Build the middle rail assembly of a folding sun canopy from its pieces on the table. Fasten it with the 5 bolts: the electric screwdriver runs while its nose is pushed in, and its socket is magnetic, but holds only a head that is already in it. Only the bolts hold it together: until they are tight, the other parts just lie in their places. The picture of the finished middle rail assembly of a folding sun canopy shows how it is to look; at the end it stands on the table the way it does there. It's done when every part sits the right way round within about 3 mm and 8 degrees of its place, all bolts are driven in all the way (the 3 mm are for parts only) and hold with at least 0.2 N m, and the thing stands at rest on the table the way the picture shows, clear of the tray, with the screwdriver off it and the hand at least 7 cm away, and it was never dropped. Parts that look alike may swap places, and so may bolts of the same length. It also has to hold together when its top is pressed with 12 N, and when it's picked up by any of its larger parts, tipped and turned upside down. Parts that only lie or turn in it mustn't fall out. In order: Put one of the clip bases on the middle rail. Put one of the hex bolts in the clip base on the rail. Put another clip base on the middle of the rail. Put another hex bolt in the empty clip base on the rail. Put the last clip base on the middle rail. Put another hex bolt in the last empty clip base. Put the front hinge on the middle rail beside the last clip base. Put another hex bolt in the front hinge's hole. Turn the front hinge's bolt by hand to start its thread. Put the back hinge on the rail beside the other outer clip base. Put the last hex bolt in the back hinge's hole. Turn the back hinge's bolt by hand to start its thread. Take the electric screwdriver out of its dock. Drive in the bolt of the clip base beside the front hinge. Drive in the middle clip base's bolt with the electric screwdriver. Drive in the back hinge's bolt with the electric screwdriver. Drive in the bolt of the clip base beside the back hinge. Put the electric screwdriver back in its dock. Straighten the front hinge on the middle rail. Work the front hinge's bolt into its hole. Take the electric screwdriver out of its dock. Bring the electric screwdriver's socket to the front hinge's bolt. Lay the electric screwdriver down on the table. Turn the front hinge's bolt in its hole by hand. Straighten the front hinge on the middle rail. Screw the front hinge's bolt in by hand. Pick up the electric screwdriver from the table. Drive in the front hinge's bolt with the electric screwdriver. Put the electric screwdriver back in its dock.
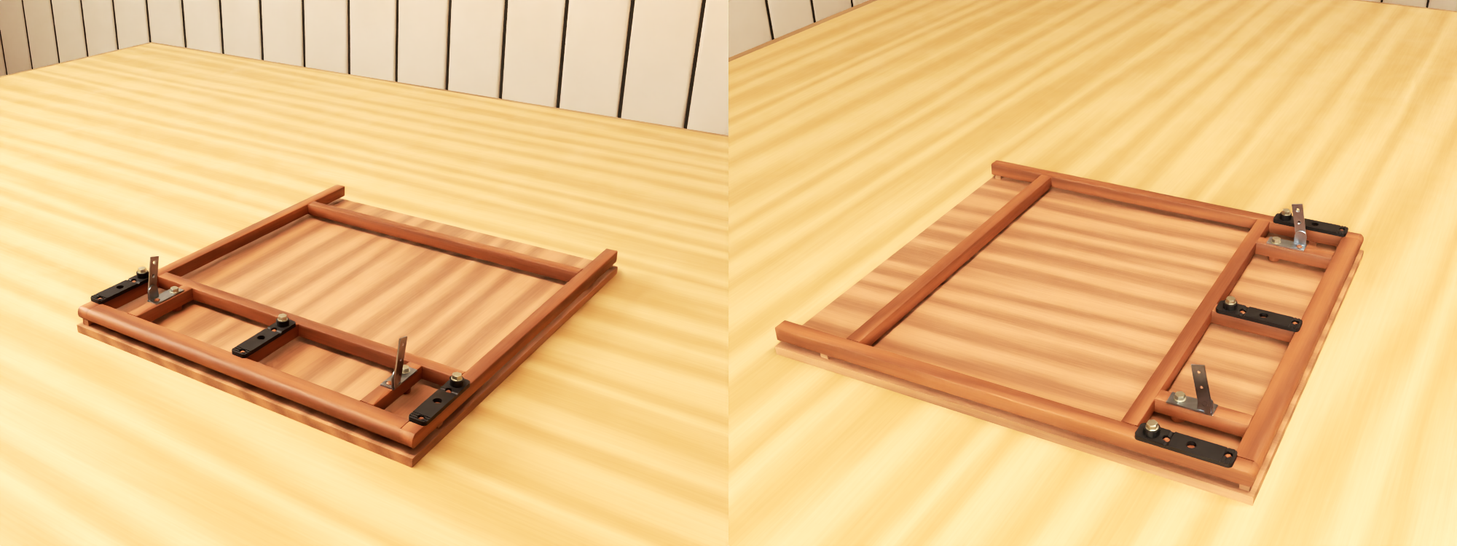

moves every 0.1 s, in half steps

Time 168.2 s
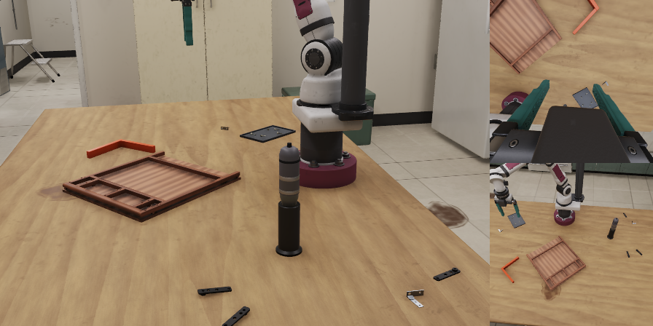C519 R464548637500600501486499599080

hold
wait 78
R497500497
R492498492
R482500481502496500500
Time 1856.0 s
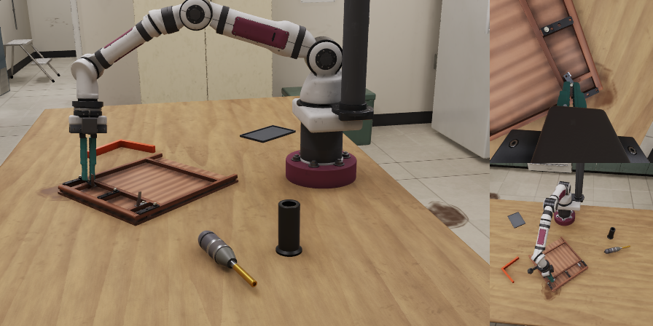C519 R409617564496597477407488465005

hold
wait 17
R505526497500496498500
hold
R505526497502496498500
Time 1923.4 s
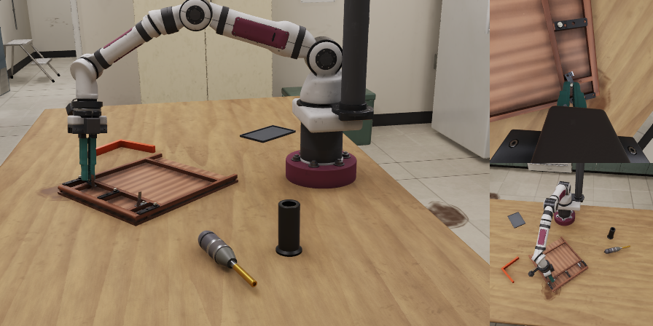C519 R409617564496597478418484445005

R505530495500496500500
hold
hold
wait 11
R505528495502498498509
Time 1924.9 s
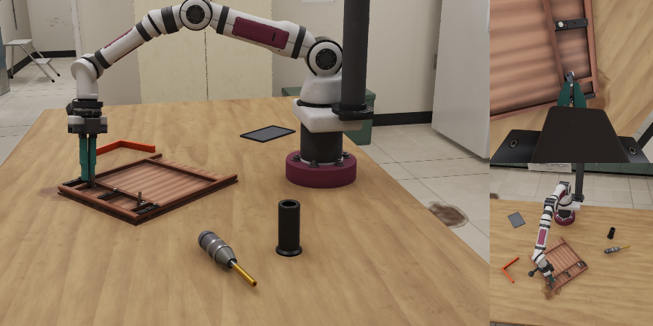C519 R409617564496597477419483444005

R507522497
R506512499
R506510499500518492500
R508508500499542487500
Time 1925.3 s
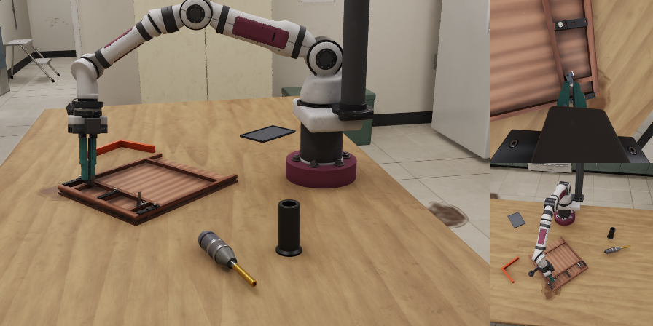C519 R409617564496597478416484448006

R508508500499540487500
hold
R506510499501504496500
hold
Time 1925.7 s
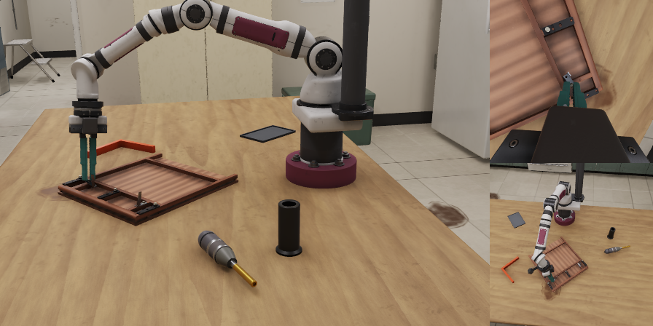C519 R409617564496597477408488464005

hold
hold
R506508501500500498490
hold
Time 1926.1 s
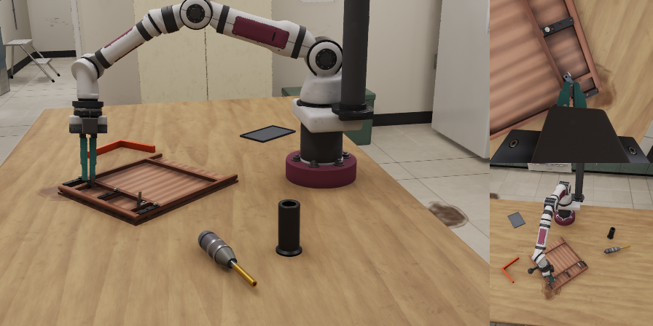C519 R409617564495597477408487464005

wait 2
R506510499
R506514499
R504516499
R505520497
R505522497
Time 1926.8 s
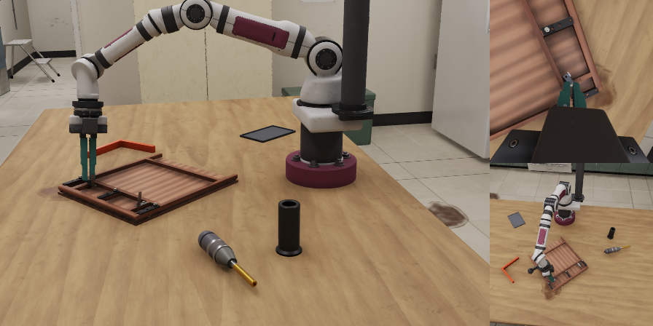C519 R409617564496597477407487464005

R505524497
R505526497
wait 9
R505526497502496498500
hold
hold
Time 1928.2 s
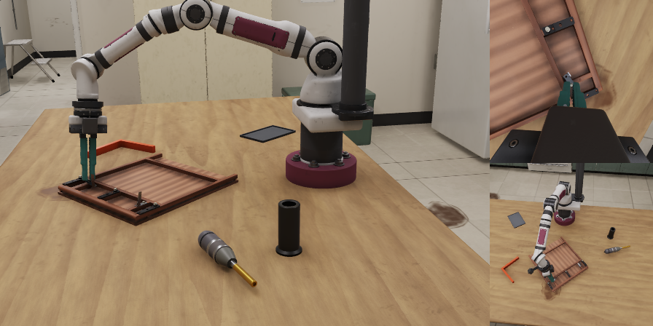C519 R409617564496597477408487463005

R505526497500496498500
hold
hold
R505526497502496498500
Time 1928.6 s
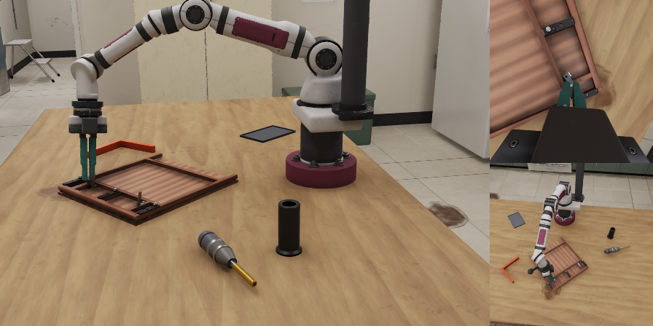C519 R409617564496597477408487462005

hold
R505526497502496500500
hold
R505526497502496498500
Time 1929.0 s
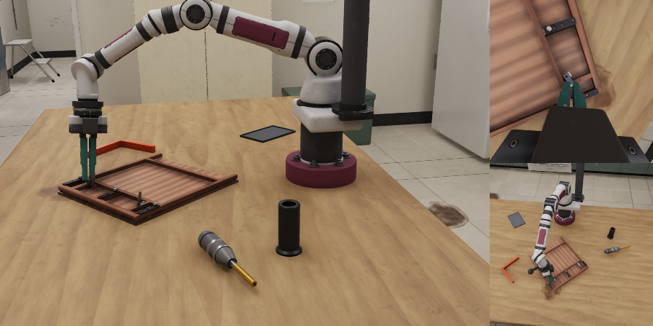C519 R409617564496597477409487461005

R505526497502496498500
hold
R505526497502496500500
hold
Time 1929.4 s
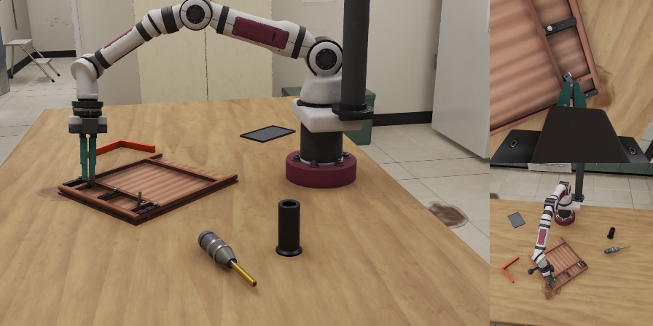C519 R409617564496597477410487459005

R505526497500496498500
R505526497500496498500
R505526497502494498500
hold
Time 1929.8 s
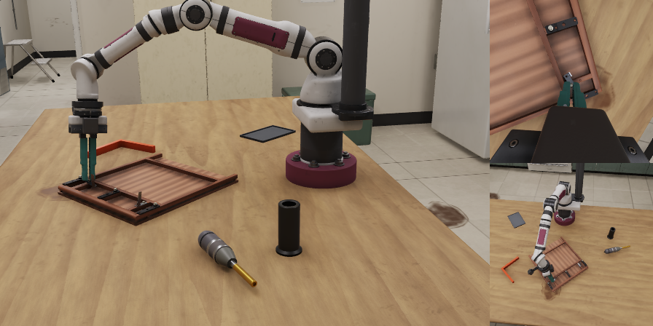C519 R409617564496597477410487458005

hold
R505526497500496500500
hold
hold
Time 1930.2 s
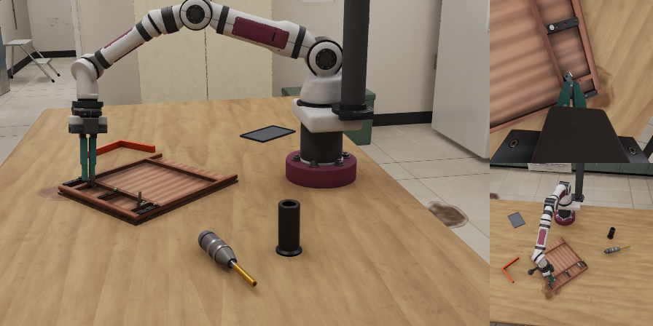C519 R409617564496597477411486457005

R505526497502496498500
hold
R505526497502494498500
hold
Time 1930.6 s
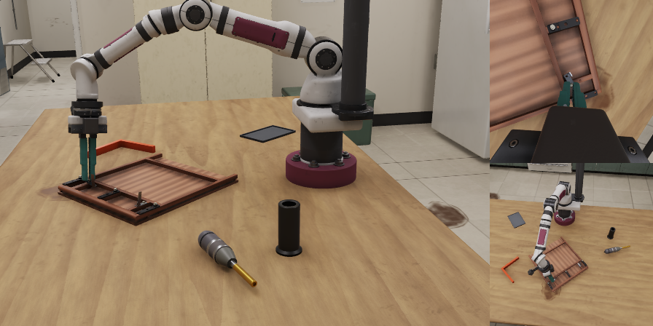C519 R409617564496597478412486455005

R505526497500496500500
R505526497500496500500
hold
R505526497502496498500
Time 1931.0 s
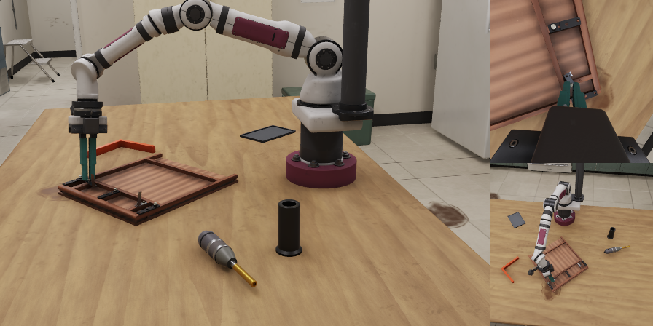C519 R409617564496597477412485454005

hold
R505528497502496498500
R505528497502494500500
hold
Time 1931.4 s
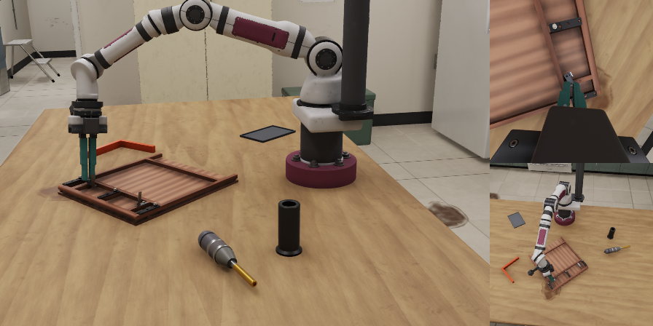C519 R409617564496597477414485452005

hold
R505528497502496498500
hold
R505526497502496498500
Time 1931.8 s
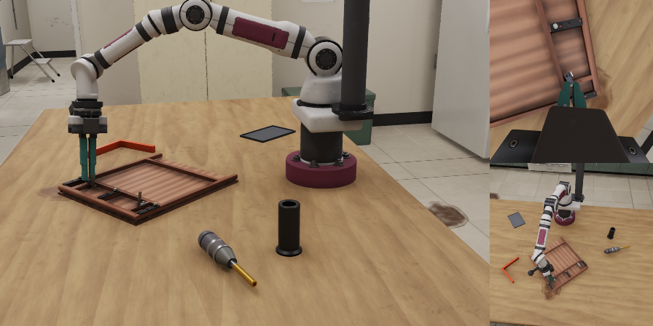C519 R409617564496597477414485451005

hold
R505526497502496500500
R505526497502494500500
hold
hold
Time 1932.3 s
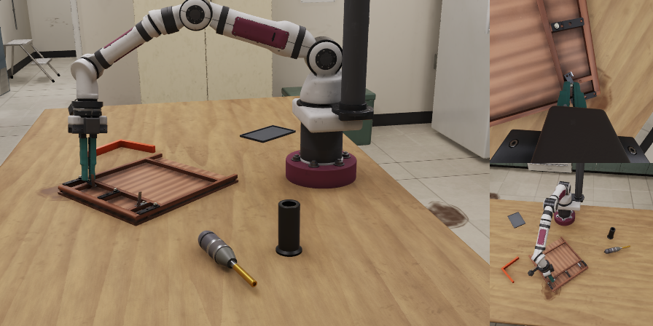C519 R409617564496597477415485449005

R505526497502496498500
hold
R505526497502496500500
R505526497502496500500
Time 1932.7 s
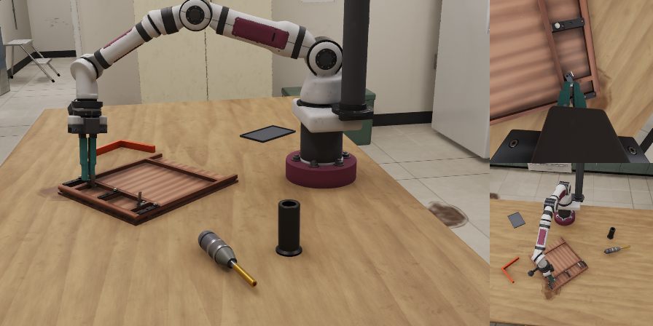C519 R409617564496597477416484448005

hold
R505526497502494498500
hold
hold
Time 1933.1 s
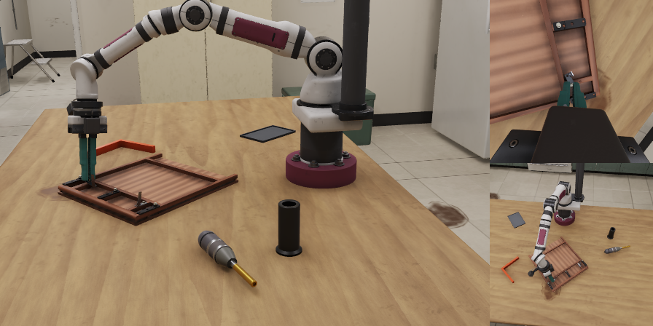C519 R409617564496597477417484447005

R505524497502496500500
hold
R505524497502496500500
hold
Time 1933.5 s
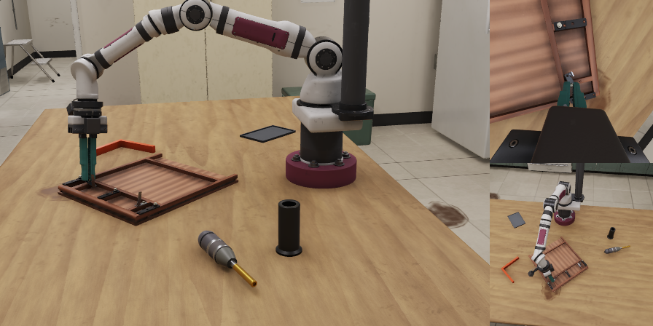C519 R409617564496597477418484446005

R505524495502496498500
R505526495502494498500
hold
hold
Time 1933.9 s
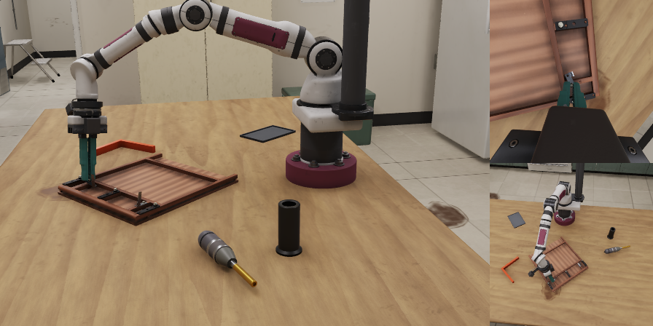C519 R409617564496597478419484444005

R505526495500496500500
hold
R503526495500496498500
hold
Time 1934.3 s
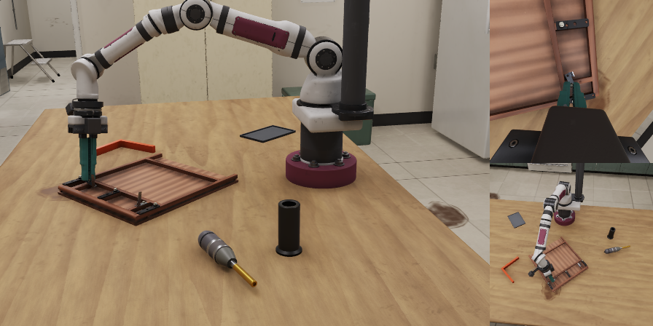C519 R409617564496597478420483443005

R505526495500496498500
R505526495500496500500
hold
R505526495500496498500
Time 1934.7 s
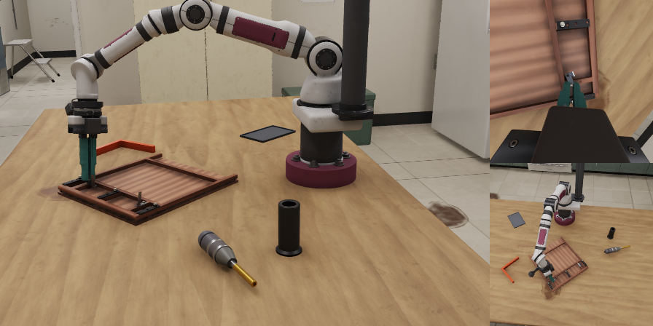C519 R409617564496597478420483442005

R505526495500496498500
R505526495500496500500
R505526495500496500500
hold
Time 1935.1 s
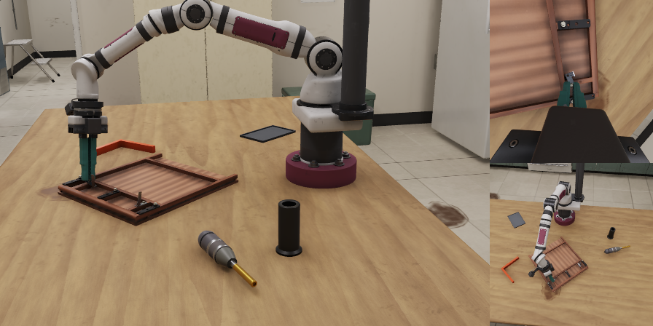C519 R409617564495597477421483441005

R505526495502494498500
hold
hold
R505526495500496498500
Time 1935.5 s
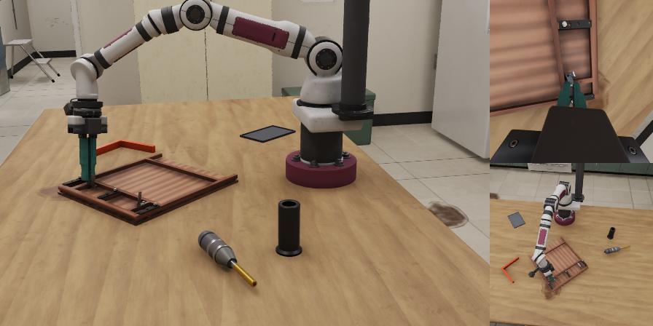C519 R409617564496597478422483439005

hold
R505526495500496500500
R505526495500496500500
hold
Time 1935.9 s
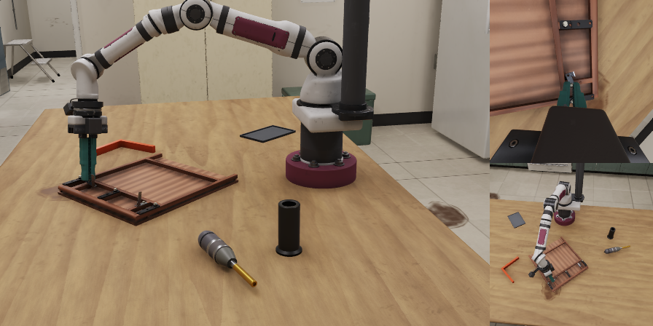C519 R409617564496597478423482438005

hold
hold
hold
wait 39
R507522497500500498509
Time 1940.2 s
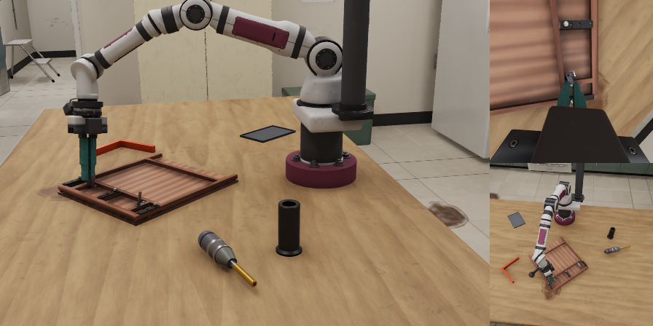C519 R409617564496597478424482438005

R506514499
R506508501501508496500
R506508501500526490500
R506508501500532490500
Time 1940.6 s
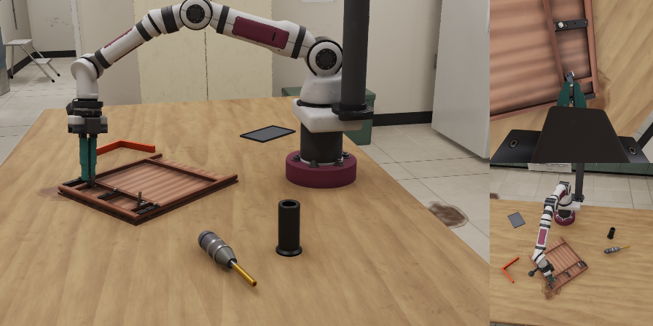C519 R409617564496597478417484447006

R506508501500522492500
hold
hold
hold
R506508501500500498490
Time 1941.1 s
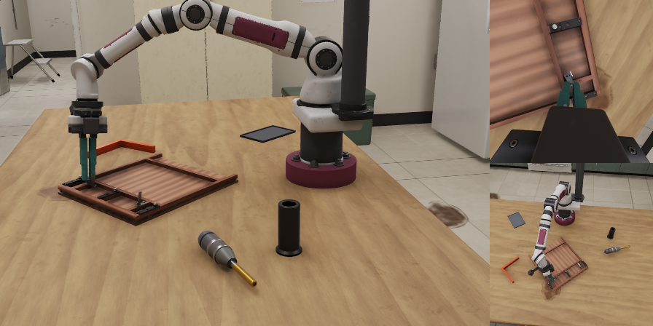C519 R409617564496597477413485453005

hold
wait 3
R506510501
R504514501
R504516499
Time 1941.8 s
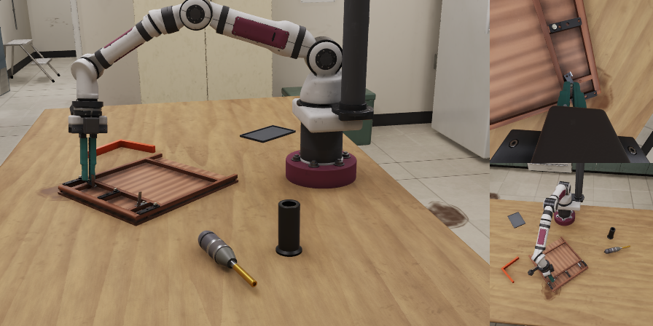C519 R409617564496597477413485453005

R504520499502498498500
R505524497
R505528497
hold
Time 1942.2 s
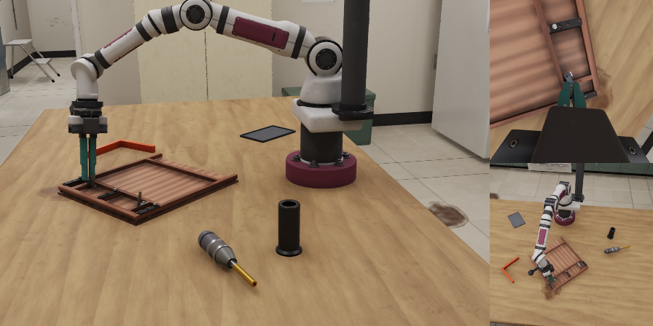C519 R409617564496597477413485452005

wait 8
R505528497502498498500
hold
R505528497502496498500
hold
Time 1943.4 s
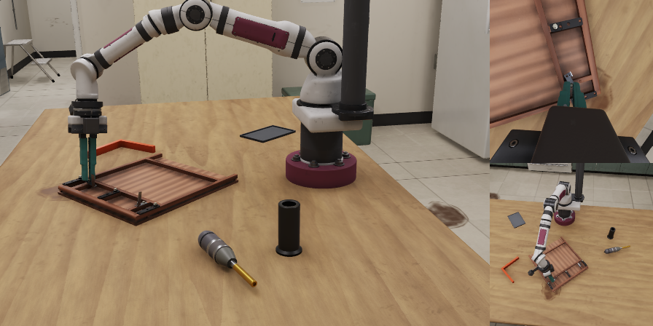C519 R409617564496597478414485451005

R505528497500496500500
hold
R505528497502496498500
hold
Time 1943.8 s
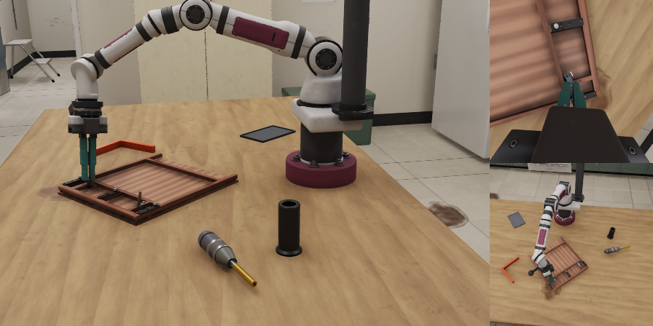C519 R409617564496597477415485450005

R505528497502496498500
hold
R505528497502496500500
hold
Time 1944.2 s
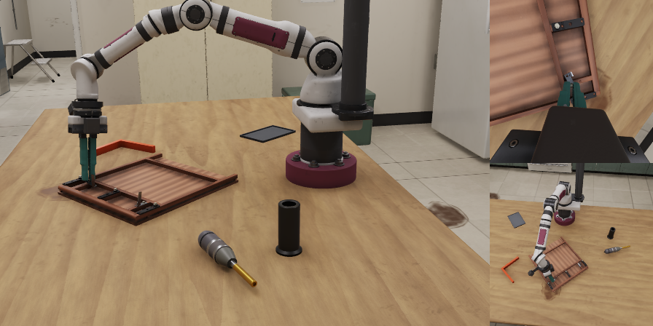C519 R409617564496597477416484449005

R505528497502496498500
R503528497502496498500
hold
R505528497500496500500
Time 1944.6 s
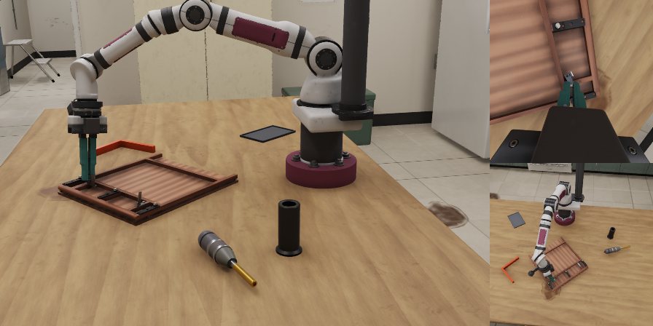C519 R409617564496597477416485448005

hold
R505528497502496500500
R505528497502496498500
R505528497502496498500
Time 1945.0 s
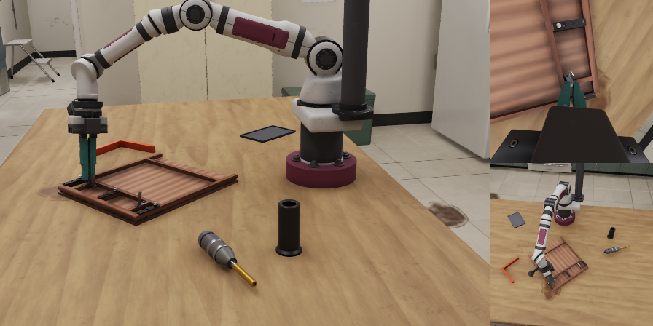C519 R409617564496597477417484447005

R505528497502496498500
R505528497502496500500
hold
R505528497502496498500
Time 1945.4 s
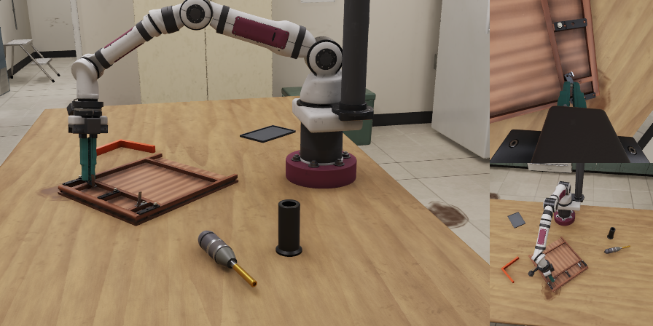C519 R409617564496597477418483445005

R505528497502494498500
hold
hold
R505528495502496500500
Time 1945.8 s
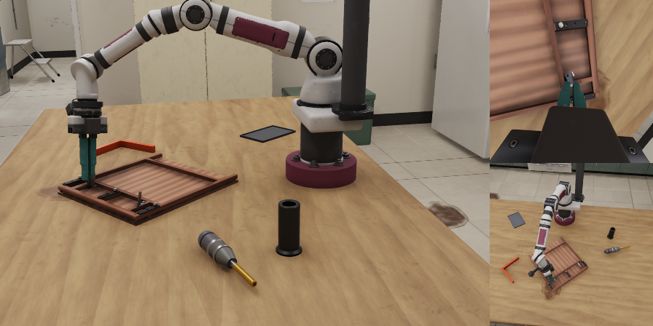C519 R409617564496597477419484444005

hold
R505528497500496498500
R505528497500496498500
R505528497502496498500
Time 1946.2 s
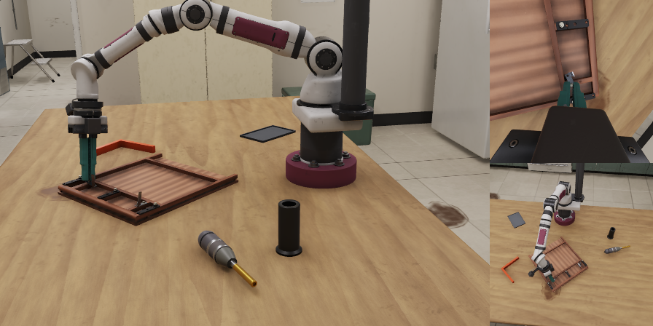C519 R409617564496597477420483443005

R505528497502494498500
hold
hold
R505528497502496500500
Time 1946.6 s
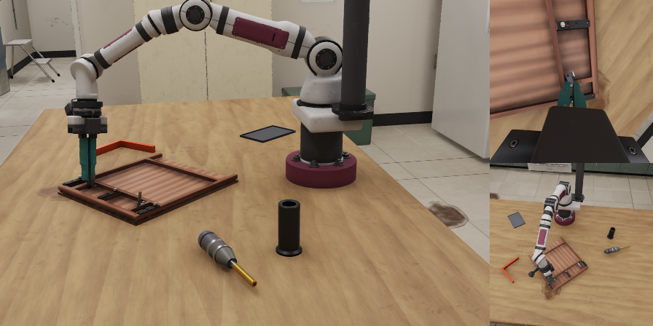C519 R409617564496597478420483442005

hold
R505528497500494500500
hold
R505526497502496498500
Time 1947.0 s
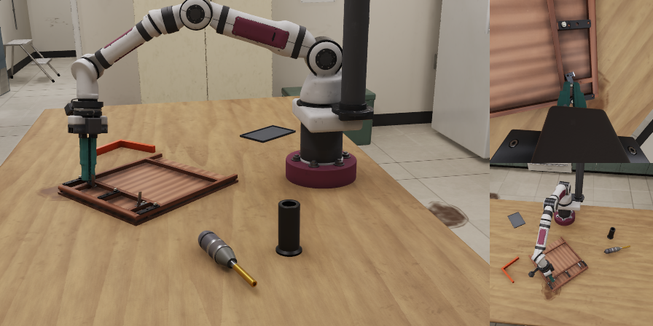C519 R409617564496597477422482440005

R505526497502496498500
hold
hold
R505526497502494498500
hold
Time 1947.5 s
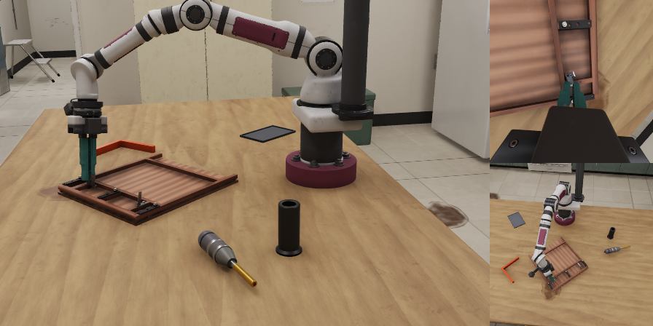C519 R409617564496597478423483439005

hold
R505526497500496500500
hold
R505526497502496500500
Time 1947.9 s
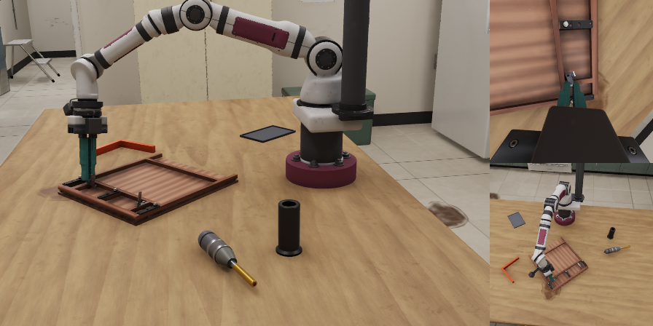C519 R409617564496597477424482438005

R505526497502494498500
hold
hold
R505528497500496500500
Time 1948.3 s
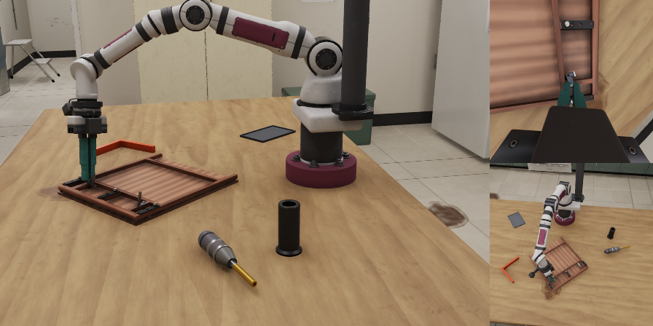C519 R409617564496597478425483436005

hold
R505528497502496500500
hold
R505528497502496498500
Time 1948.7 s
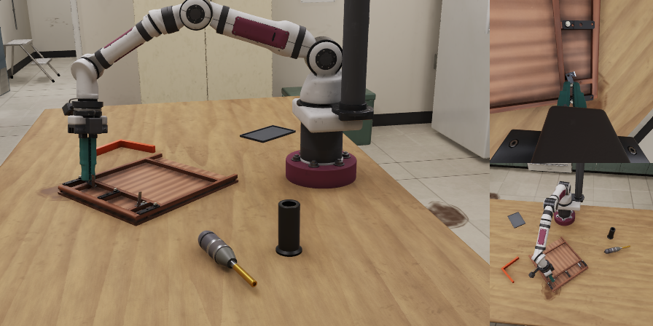C519 R409617564496597477426482436005

R505528497502494498500
hold
hold
R505528497502496500500
